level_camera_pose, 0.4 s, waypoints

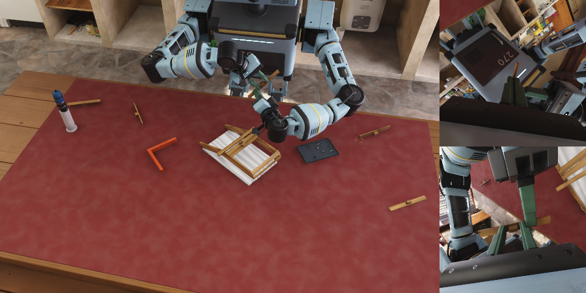R 127 958 1199, 61 77 21, -73 64 -22, 30. L 112 994 1185, -29 -2 96, -61 -76 -20, 2. Base. Camera 1241, -2 74 67, 100 3 0
R532739550561577521427564478030 L528749546471498596439424480002 B500500500

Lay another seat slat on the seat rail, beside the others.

R532739550561577521426564478010 L528749546471499596438424480000
